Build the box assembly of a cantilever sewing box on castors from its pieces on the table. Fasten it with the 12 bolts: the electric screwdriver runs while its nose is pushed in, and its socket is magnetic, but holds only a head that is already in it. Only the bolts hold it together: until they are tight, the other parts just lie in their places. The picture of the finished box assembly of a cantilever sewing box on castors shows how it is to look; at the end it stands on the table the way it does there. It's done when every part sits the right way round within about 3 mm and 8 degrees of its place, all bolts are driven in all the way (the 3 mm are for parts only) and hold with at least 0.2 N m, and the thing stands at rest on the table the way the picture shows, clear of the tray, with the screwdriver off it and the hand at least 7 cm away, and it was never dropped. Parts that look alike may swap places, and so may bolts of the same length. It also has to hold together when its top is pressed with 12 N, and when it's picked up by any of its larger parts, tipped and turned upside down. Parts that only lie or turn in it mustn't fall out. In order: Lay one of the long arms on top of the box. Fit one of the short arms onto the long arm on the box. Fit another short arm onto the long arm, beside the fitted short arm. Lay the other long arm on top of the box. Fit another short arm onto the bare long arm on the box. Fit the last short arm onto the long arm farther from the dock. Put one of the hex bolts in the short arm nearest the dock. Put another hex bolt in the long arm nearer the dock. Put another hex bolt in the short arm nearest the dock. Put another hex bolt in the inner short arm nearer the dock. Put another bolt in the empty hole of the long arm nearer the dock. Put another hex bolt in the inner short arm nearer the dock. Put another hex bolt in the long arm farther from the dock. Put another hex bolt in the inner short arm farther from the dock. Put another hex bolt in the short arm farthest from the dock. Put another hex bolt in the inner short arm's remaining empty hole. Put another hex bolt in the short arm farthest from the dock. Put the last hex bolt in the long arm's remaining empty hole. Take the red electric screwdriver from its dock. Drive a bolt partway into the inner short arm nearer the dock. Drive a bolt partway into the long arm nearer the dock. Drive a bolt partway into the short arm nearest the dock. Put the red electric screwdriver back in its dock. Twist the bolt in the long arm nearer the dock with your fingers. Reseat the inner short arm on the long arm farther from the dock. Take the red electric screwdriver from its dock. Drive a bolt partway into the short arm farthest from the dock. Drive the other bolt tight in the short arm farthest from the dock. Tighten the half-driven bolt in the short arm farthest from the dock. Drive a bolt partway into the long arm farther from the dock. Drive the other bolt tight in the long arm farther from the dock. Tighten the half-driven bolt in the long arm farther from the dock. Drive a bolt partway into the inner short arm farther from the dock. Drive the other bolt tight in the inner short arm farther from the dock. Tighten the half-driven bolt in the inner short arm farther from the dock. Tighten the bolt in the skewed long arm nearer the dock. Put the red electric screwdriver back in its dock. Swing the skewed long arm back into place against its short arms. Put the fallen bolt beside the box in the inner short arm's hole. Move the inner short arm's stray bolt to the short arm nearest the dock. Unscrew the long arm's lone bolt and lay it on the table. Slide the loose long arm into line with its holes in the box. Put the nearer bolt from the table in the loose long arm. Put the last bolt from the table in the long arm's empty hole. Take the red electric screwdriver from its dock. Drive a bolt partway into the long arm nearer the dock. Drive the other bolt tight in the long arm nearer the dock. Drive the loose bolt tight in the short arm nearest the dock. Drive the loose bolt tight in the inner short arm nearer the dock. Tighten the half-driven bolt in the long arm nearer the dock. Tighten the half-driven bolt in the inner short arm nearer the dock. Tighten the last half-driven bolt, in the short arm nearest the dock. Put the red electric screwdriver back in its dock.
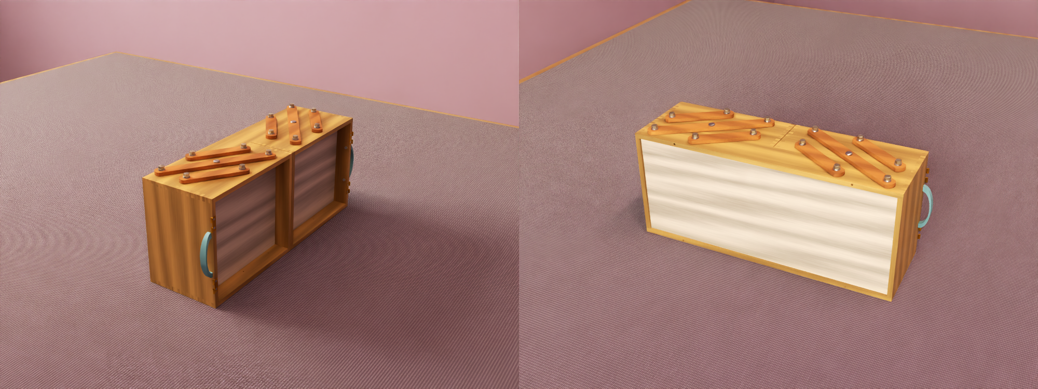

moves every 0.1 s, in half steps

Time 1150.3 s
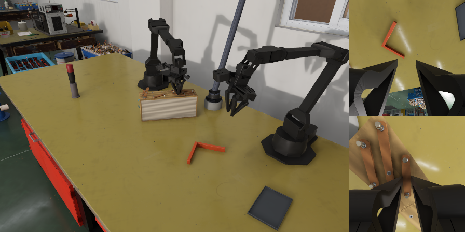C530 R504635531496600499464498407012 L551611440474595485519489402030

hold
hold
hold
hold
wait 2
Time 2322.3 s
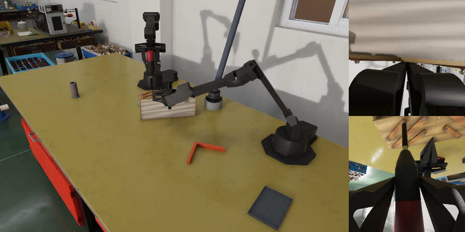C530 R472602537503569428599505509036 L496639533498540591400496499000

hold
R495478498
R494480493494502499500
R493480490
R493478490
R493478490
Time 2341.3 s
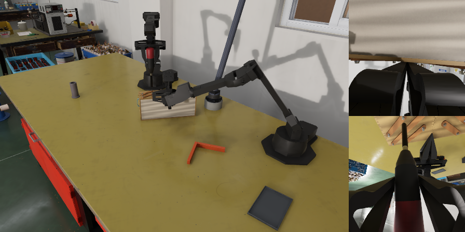C530 R473599535503570429599506510036 L496639533498540591400496499000

R561462472487484499500
R568464469488484497500
R563468471488486497500
R555472474490488498500
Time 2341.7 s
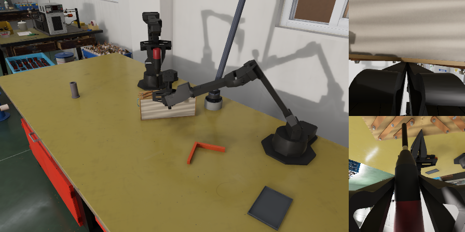C530 R482598532509570429598506517036 L496639533498540591400496499000

R539476482
R523480488
R512480492492498499500
R507484494
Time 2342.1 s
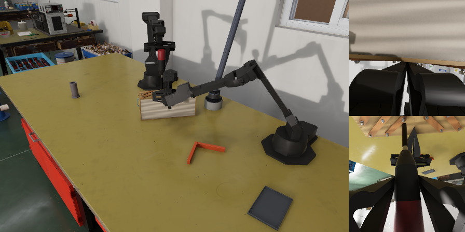C530 R486599530511569429598506520036 L496639533498540591400496499000

hold
hold
hold
hold
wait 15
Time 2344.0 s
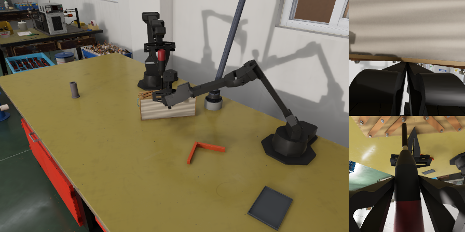C530 R486599530511569429598506520036 L496639533498540591400496499000

hold
hold
hold
hold
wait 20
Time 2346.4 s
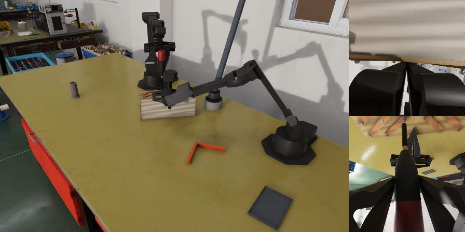C530 R486600530511569429598506521036 L496639533498540591400496499000

hold
R503480497
R500476500492500499500
R496472505490500498500
R493472506
R493470506
R490470502
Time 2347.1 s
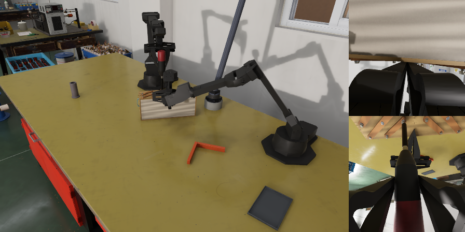C530 R486600531511570429598505521036 L496639533498540591400496499000

R491474500
R494474499
R494474499
R496474498
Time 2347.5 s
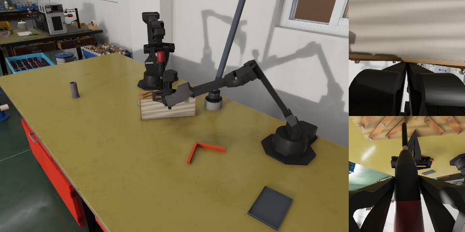C530 R485601531511569429598505521036 L496639533498540591400496499000

R496476500
R496476500
hold
R496474500
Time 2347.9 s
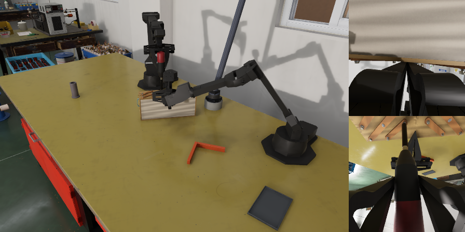C530 R485602531511569429598505521036 L496639533498540591400496499000

hold
hold
hold
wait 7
R496476500
